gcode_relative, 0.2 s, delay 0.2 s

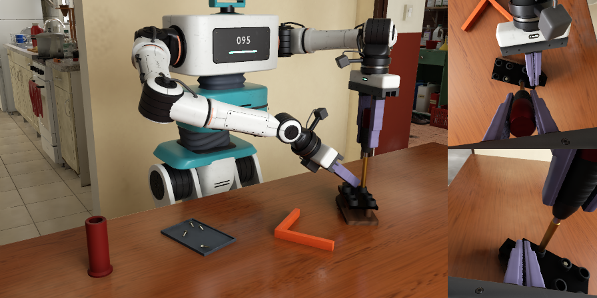R 482 107 62, 20 76 -62, 97 -26 1, 2. L 518 103 182, 0 0 -100, -97 26 0, 32. Base. Camera 1189 -802 480, -78 55 -29, 58 82 0

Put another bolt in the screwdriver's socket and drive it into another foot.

T1 G91 G1 X0.0 Y0.0 Z0.0 A0.0 B0.0 C0.0 S6.1
T2 G91 G1 X-1.5 Y0.5 Z0.3 A0.0 B0.0 C0.0 S22.0
